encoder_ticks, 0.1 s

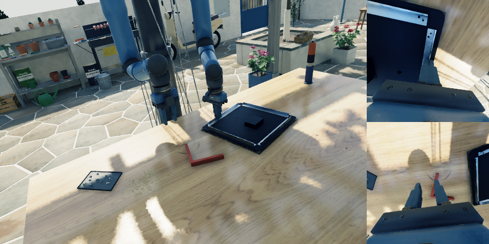R joints -2 -2 109 1 -108 -1, 419 -201 914, -1 0 -100, -5 100 1, 33. L joints -27 -7 93 0 -87 131, 349 76 794, -1 1 -100, -97 -24 1, 1. Torso joints 776. Base. Camera 1182 -474 1342, -80 35 -49, 47 87 -16
2025,2030,3292,2054,819,2040,33,1736,1967,3110,2048,1060,3541,1,776,0,0,2048

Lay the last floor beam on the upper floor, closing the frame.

2025,2031,3291,2054,819,2040,33,1735,1970,3102,2047,1060,3547,15,776,0,0,2048
